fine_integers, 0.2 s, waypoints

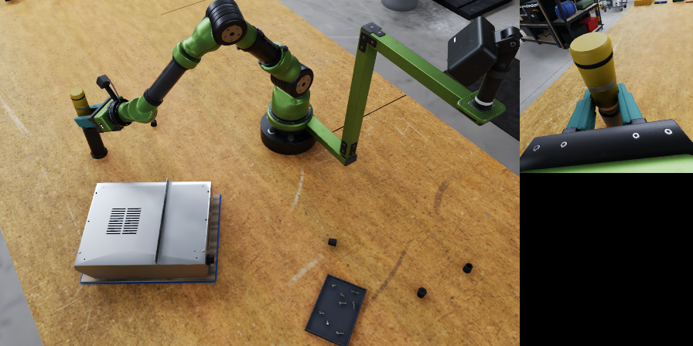R 500 -247 143, 50 -76 -41, -84 -55 0, 36. Camera 634 804 997, -36 -55 -75, -83 56 -1
50024,-24704,14343,19994,-10870,12987,3622

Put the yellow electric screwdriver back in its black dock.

49974,-24785,14340,20008,-10845,12979,6222
